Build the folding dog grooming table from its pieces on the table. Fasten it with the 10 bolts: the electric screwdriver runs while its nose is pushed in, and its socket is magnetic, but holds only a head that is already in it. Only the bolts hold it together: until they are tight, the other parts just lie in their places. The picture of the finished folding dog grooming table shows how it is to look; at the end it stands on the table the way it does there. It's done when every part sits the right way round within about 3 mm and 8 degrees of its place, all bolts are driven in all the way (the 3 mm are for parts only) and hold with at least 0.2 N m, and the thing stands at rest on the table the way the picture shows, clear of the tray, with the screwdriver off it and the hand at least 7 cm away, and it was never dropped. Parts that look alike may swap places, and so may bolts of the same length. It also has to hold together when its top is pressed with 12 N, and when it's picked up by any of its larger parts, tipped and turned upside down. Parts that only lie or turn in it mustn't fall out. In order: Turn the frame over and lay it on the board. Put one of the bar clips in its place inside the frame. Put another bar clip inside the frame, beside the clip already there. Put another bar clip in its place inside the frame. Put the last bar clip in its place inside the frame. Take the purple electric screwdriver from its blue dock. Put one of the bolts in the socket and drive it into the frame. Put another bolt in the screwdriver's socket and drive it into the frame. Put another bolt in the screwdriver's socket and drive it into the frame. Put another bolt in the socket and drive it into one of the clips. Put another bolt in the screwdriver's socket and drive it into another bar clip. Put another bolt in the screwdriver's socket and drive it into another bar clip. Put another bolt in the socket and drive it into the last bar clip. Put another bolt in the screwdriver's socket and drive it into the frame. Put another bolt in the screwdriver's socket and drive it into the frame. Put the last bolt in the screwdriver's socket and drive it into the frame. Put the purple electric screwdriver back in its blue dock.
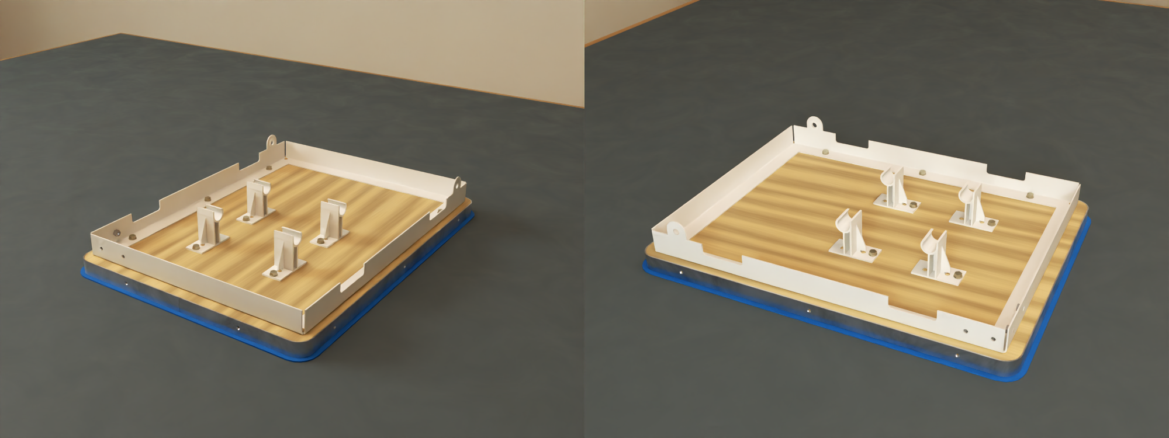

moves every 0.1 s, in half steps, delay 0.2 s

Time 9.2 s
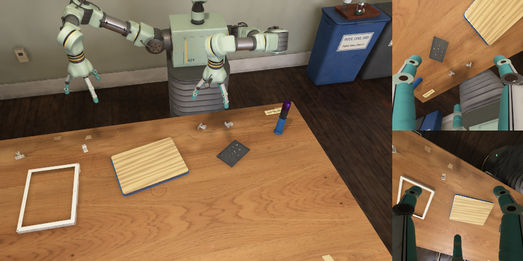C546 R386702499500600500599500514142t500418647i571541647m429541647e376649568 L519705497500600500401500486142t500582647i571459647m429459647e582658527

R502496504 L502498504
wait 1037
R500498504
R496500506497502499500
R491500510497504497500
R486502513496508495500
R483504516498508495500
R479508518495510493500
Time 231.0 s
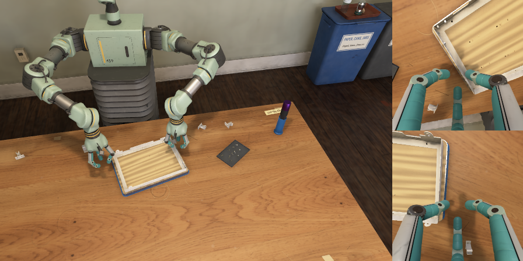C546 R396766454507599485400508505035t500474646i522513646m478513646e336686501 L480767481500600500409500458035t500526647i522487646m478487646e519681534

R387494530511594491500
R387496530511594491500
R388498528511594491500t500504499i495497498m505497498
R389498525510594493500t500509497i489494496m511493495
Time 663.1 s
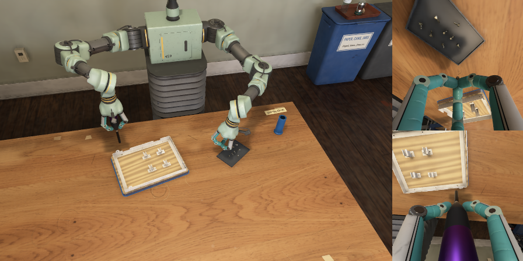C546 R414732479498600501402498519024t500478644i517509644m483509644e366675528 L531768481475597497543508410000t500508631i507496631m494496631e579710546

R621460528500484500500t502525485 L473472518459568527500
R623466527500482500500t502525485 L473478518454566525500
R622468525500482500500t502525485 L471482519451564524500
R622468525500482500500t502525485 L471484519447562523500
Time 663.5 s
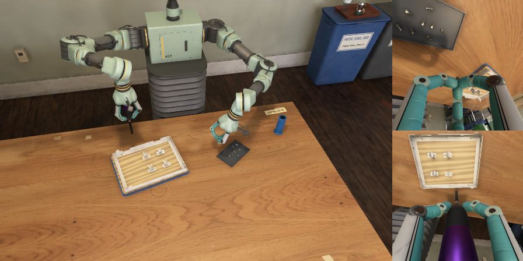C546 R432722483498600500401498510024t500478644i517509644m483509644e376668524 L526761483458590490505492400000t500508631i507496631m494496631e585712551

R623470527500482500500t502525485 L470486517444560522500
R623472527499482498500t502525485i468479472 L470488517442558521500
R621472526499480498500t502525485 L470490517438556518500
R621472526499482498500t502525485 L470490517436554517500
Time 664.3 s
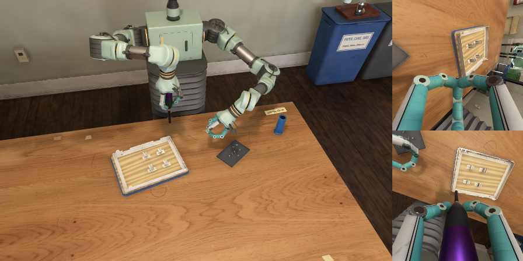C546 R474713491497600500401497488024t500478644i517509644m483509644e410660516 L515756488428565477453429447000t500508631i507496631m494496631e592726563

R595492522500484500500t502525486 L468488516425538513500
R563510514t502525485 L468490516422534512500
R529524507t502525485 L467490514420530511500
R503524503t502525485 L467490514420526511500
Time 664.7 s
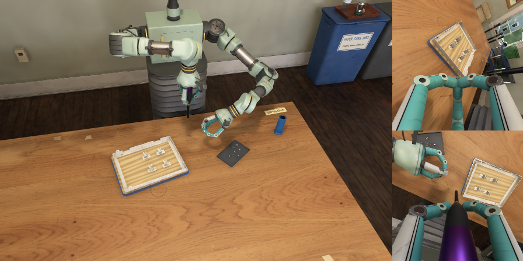C546 R494710496497600499403497478024t500478644i517509644m483509644e428658517 L510755491417548472452413494000t500508631i507496631m494496631e592735568

R495514502t502525486 L465490515421522509500
Rt502525486 L468490516423518508500
Rt502525486 L472492517425514509500
R499496503t502525486 L478492514433510507500
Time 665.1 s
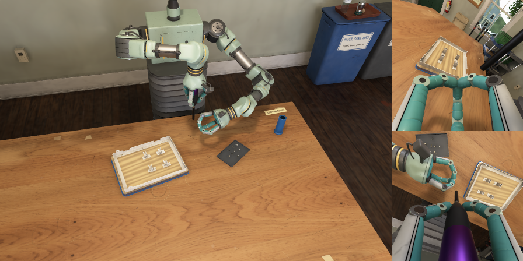C546 R498714497497600499403497476024t500478644i517509644m483509644e432660516 L504753493409528469460419542000t500508631i507496631m494496631e589745573

Rt502525486 L479494511446508506500
Rt502525486 L482494508460504504500
Rt502525486 L485496506475502502500
Rt502525486
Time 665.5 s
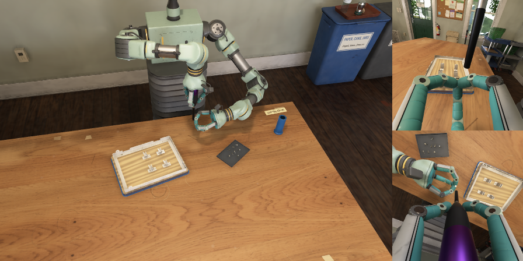C546 R498715497497600499403497476024t500478644i517509644m483509644e432660516 L500751495406511467467442574000t500508631i507496631m494496631e584755578

R497496503t502525486 L495494504494500501500
Rt502525486
Rt502525486
Rt502525485 L498498501
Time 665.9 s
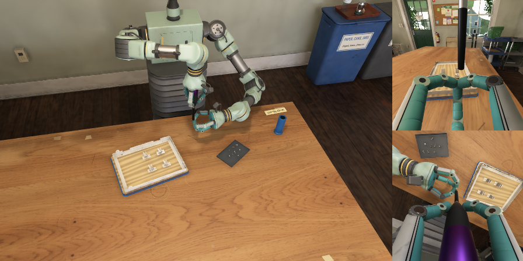C546 R498715497497600499403497476024t500478644i517509644m483509644e432660516 L499751495406507467468450580000t500508631i507496631m494496631e582758579

Rt502525485
Rt502525486
Rt502525486
Rt502525486
Rt502525486i468479473
Rt502525485
Rt502525486
Rt502525486
Rt502525485
Rt502525485
Rt502525485
Rt502525486
Rt502525486
Rt502525485
Rt502525485
Rt502525485
Rt502525486
Rt502525486
Rt502525485
Rt502525485
Rt502525485
Rt502525485
Rt502525485
Rt502525485
Rt502525485
Rt502525485
Rt502525485
Rt502525485
Rt502525485
Rt502525485
Rt502525485
Rt502525485
Rt502525485
Rt502525485
Rt502525485
Rt502525485
Rt502525485
Rt502525485
Rt502525485
Rt502525485
Rt502525485
Rt502525485
Rt502525485
Rt502525485
Rt502525485
Rt502525485
Rt502525485
Rt502525485
Rt502525485
Rt502525485
Rt502525485
Rt502525485
Rt502525485
Rt502525485
Rt502525485
Rt502525485
Rt502525485
Rt502525485
Rt502525485
Rt502525485
Rt502525485
Rt502525485
Rt502525485
Rt502525485
Rt502525485
Rt502525485
Rt502525485
Rt502525485
Rt502525485
Rt502525485
Rt502525485m523486484
Rt502525485
Rt502525485i469479473
Rt502525485
Rt502525485
Rt502525485
Rt502525485
Rt502525485
Rt502525485
Rt502525485
Rt502525485
Rt502525485
Rt502525485
Rt502525485
Rt502525485
Rt502525485
Rt502525485
Rt502525485
Rt502525485
Rt502525485
Rt502525485
Rt502525485
Rt502525485
Rt502525485
Rt502525485
Rt502525485
Rt502525485
Rt502525485
Rt502525485
Rt502525485
Rt502525485
Rt502525485
Rt502525485m523485484
Rt502525485
Rt502525485
Rt502525485
Rt502525485
Rt502525485
Rt502525485
Rt502525485
Rt502525485
Rt502525485
Rt502525485
Rt502525485
Rt502525485
Rt502525485
Rt502525485
Rt502525485
Rt502525485
Rt502525485
Rt502525485
Rt502525485
Rt502525485
Rt502525485
R500500500t502525485
R505506496t502525485
R504510494t502525485
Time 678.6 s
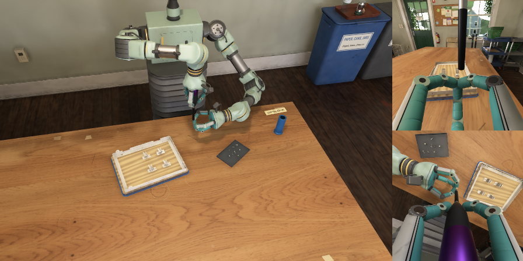C546 R498715497497600499403497476024t500478644i517509644m483509644e432660516 L499751495406506467468450581000t500508631i507496631m494496631e582758579

R503508497t502525485
R498508501t502525485
R497512503t502525485 L497496503
R497510503t502525485
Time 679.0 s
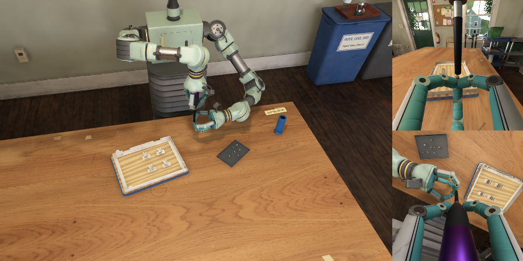C546 R499717496497600499403497476024t500478644i517509644m483509644e433662516 L499751495406506467468450581000t500508631i507496631m494496631e582758579

Rt502525485
Rt502525485
Rt502525485
Rt502525485
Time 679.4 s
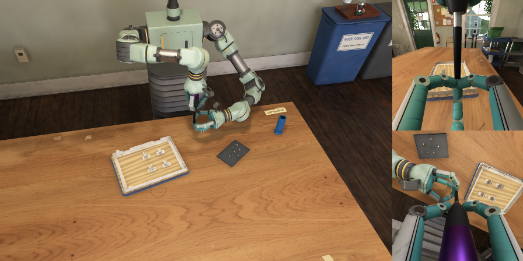C546 R499719496497600499403497476024t500478644i517509644m483509644e433663515 L499751495406506467468450581000t500508631i507496631m494496631e582758579

Rt502525485
Rt502525485
Rt502525485
Rt502525485
Rt502525485
Rt502525485
Rt502525485
Rt502525485
Rt502525485
Rt502525485
R497496503t502525485
R497498503t502525485
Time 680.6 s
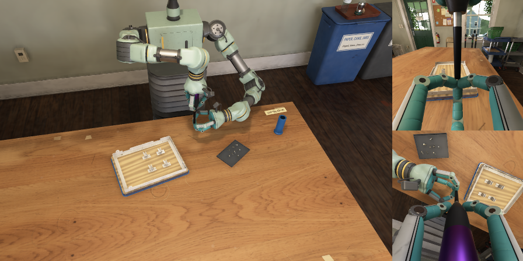C546 R499719496497600499403497476024t500478644i517509644m483509644e433663515 L499751496406506467468450581000t500508631i507496631m494496631e582758579

Rt502525485
Rt502525485
Rt502525485
Rt502525485
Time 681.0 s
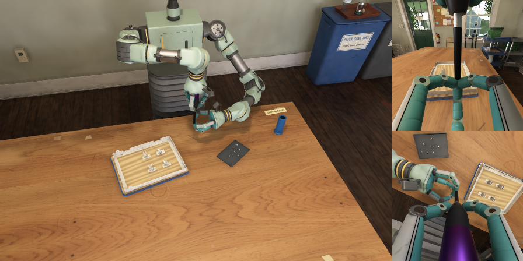C546 R499719496497600499403497476024t500478644i517509644m483509644e433663515 L499751496406506467468450581000t500508631i507496631m494496631e582758579

R496490502t502525485
R496486502t502525485
R496480502t502525485
R497478503t502525485
R495478504t502525485 Lt500497499i497502498m503501498
R494478507t502525485 Li496502498m503502498
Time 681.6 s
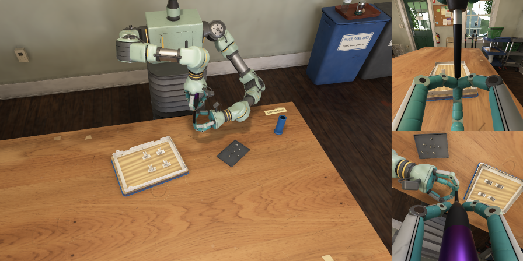C546 R499718496497600499403497476024t500478644i517509644m483509644e433662515 L499751495406506467468450581000t500508631i507496631m494496631e582758579

R496498502t502525485 Lt500496498i495503497m504502497
Rt502525485 Li494504496m505503497
Rt502525485 Lt500496498
Rt502525485 Lm506503497
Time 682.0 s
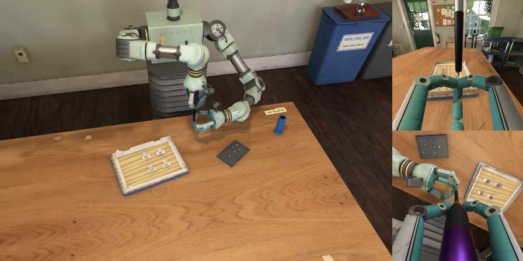C546 R499715496497600499403497476024t500478644i517509644m483509644e433661516 L499751496406506467468450581000t500507631i506496631m494496631e582758579

Rt502525485
Rt502525485 Lt500496497
Rt502525485 Li494503496
Rt502525485
Rt502525485
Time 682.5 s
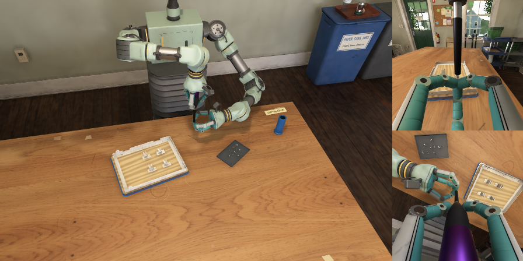C546 R499717496497600499403497476024t500478644i517509644m483509644e433662516 L499751496406506467468450581000t500507632i506497631m494497631e582758579

Rt502525485
Rt502525485m523486484
Rt502525485
Rt502525485
Rt502525485
Rt502525485
Rt502525485
Rt502525485
Rt502525485
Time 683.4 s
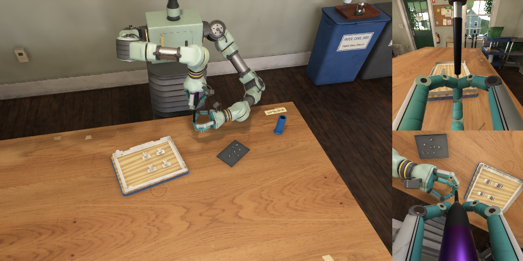C546 R499717496497600499403497476024t500478644i517509644m483509644e433662516 L499751496406506467468450581000t500507632i506497631m494497631e582758579

Rt502525485
Rt502525485
Rt502525485
Rt502525485
Rt502525485
Rt502525485
Rt502525485
Rt502525485
Rt502525485
Rt502525485
Rt502525485
Rt502525485
Rt502525485i469478473
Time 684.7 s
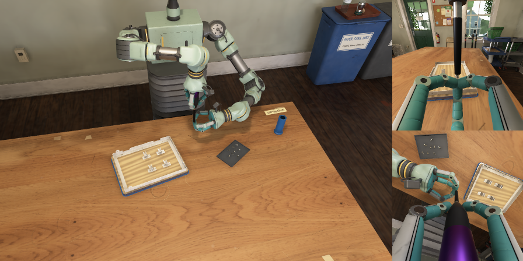C546 R499717496497600499403497476024t500478644i517509644m483509644e433662516 L499751496406506467468450581000t500507632i506497631m494497631e582758579

Rt502525485
Rt502525485
Rt502525485
Rt502525485
Rt502525485
Rt502525485
Rt502525485
Rt502525485
Rt502525485
Rt502525486
Rt502525486
Rt502525486
Rt502525485
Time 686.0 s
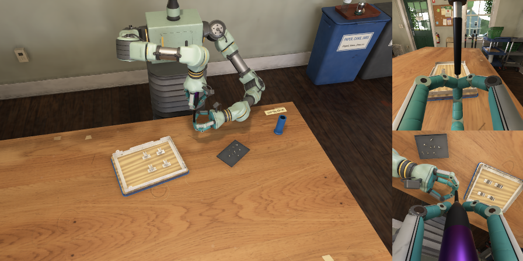C546 R499717496497600499403497476024t500478644i517509644m483509644e433662516 L499751496406506467468450581000t500507632i506497631m494497631e582758579

Rt502525485
Rt502525486
Rt502525486
Rt502525486i469479474
Rt502525486
Rt502525485i469479473
Rt502525485
Rt502525485
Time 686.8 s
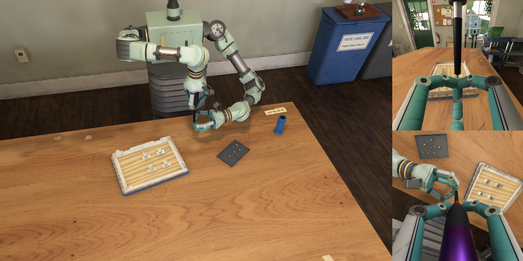C546 R499717496497600499403497476024t500478644i517509644m483509644e433662516 L499751496406506467468450581000t500507632i506497631m494497631e582758579

Rt502525485
Rt502525485
Rt502525485m523485484
R499492503t502525485 L502498504t500496498i495502497m505503497
R497488503t502525485 L509498505i494503496m506503496
R489486505t502525485 L524500509502500499500i495502497m505503497
R475490507t502525485 L543504514506500499500t500500499i499500498m501501499
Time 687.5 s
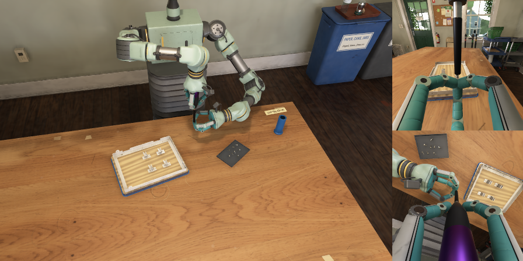C546 R499717496497600499403497476024t500478644i517509644m483509644e433662516 L499751496406506467468450581000t500507632i506497631m494497631e582758579

R451506508t502525485 L557508514525498498500t500505500i504497500m496498500
R425528509500498500500t502525485 L560512507554494494500t500507501i506497501m494497501
R406548511t502525485 L553512496578488490500
R396558513t502525485 L544512490591482488500
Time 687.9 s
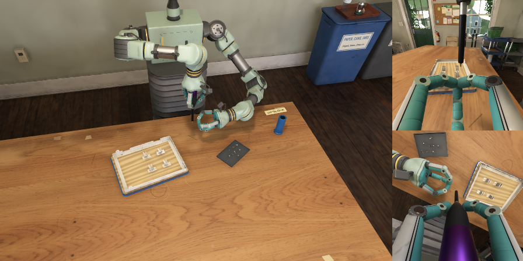C546 R496716496497600499403497476024t500478644i517509644m483509644e429661516 L505752497406508467468447578001t500509632i507496631m493496631e586756582

R395560515t502525485 L536510487593476488500
R398560516500498500500t502525486 L530508484593470488500
R406558515t502525486 L528508483593466488500
R413560512t502525485 L527508482590460487500
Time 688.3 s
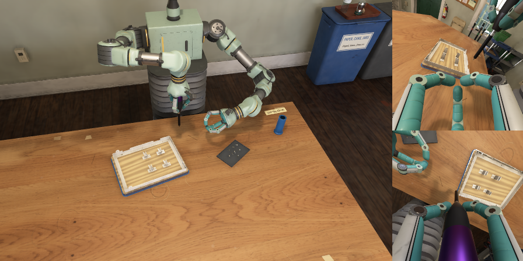C546 R479726498497600499403497475024t500478644i517509644m483509644e412666513 L514755496410530468459418540011t500514633i512494633m488493632e594744580

R429560507t502525485 L527508482588456486500
R448564505t502525486 L527508482585450485500
R469558503t502525486 L525508482582446484500
R486550502t502525486 L525510482580440482500
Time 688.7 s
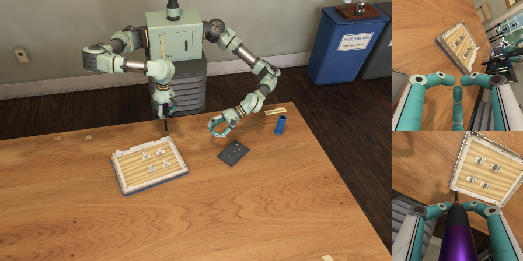C546 R464737499497600499403497474024t500478644i517509644m483509644e397673513 L519758493420552472450415483011t500514633i512494633m488493632e597732573

R495536502t502525485 L527512482574436480500
R499522503t502525485 L527512482569432478500
R499510503500498500500t502525486 L527512482567430477500
R499502503t502525486 L524510481562426477500
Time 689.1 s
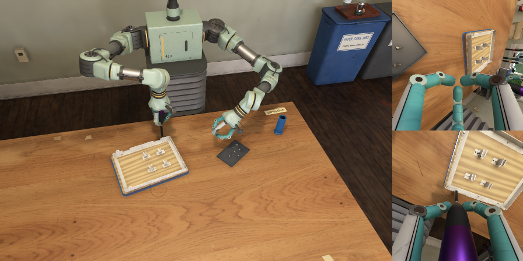C546 R460747499497600499403497474024t500478644i517509644m483509644e393679513 L524761490435572477459441431011t500514633i512494633m488493632e596723566

R497498503t502525486 L524512481557424475500
Rt502525486 L524514481551420473500
Rt502525486m523486484 L525514482549418472500
R499496503t502525486 L524514481544416470500
